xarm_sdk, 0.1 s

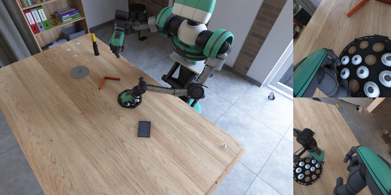R 490 -181 1094, 0 0 -100, 84 53 0, 26, tips 16 18 107, 17 76 108, 6 44 74, -10 40 66, -21 39 60. L 550 -72 773, 0 0 -100, -65 76 0, 24, tips 16 -20 107, 16 -74 108, 6 -43 74, -10 -41 64, -22 -41 57. Base. Camera 1018 608 1774, -45 -48 -75, -73 68 1
right.set_servo_cartesian([490.2, -181.2, 1093.7, 179.9, 0.2, 122.3])
right.set_gripper_position(233)
right.move_thumb(15.8, 18.4, 106.6)
right.move_index(16.6, 76.0, 107.8)
right.move_middle(6.3, 43.6, 74.0)
right.move_ring(-9.7, 40.4, 66.0)
right.move_little(-21.5, 39.0, 60.1)
left.set_servo_cartesian([550.3, -72.5, 772.7, 179.8, 0.2, -139.6])
left.set_gripper_position(214)
left.move_thumb(16.4, -19.6, 106.5)
left.move_index(16.4, -74.1, 107.6)
left.move_middle(6.4, -43.4, 73.7)
left.move_ring(-9.8, -41.4, 63.5)
left.move_little(-21.9, -40.5, 57.3)
base.move(0.0, 0.0, 0.0)

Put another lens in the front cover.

right.set_servo_cartesian([490.2, -181.2, 1093.7, 179.9, 0.1, 122.2])
right.set_gripper_position(238)
right.move_thumb(15.9, 17.8, 106.7)
right.move_middle(6.3, 43.6, 74.1)
right.move_little(-21.0, 38.7, 59.7)
left.set_servo_cartesian([549.8, -73.2, 781.2, 179.8, 0.2, -139.7])
left.set_gripper_position(224)
left.move_thumb(16.2, -19.1, 106.6)
left.move_index(16.2, -74.5, 107.6)
left.move_middle(6.4, -43.6, 73.0)
left.move_ring(-9.8, -40.4, 66.5)
left.move_little(-20.9, -39.5, 59.3)
